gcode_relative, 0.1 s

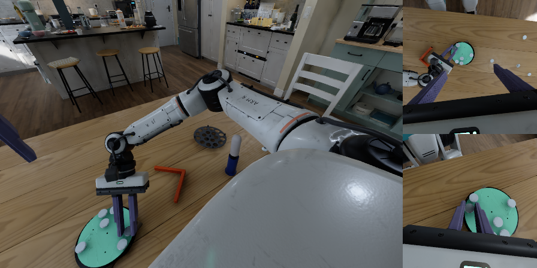R 384 -26 41, -43 43 -79, 70 71 1, 25. L 435 72 369, 0 0 -100, 0 100 0, 128. Base. Head -48 42. Camera 126 -62 551, 50 -55 -67, -74 -67 0

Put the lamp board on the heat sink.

T1 G91 G1 X0.0 Y0.7 Z-1.1 A0.0 B0.0 C0.2 S0.0
